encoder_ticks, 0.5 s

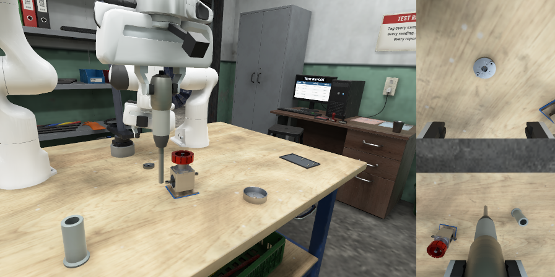R joints -7 8 26 106 -4 67 21, 626 -177 351, 0 0 -100, 0 -100 0, 37. L joints -12 -53 90 156 78 55 -46, 209 12 129, 0 -8 -100, 87 50 -4, 79. Camera 1004 -402 389, -71 64 -28, 66 75 5
1969,2141,2347,3257,2004,2805,2283,37,1913,1445,3074,3820,2938,2678,1530,79

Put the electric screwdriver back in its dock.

1969,2141,2347,3255,2005,2807,2283,0,1946,1500,3071,3828,2847,2642,1513,79
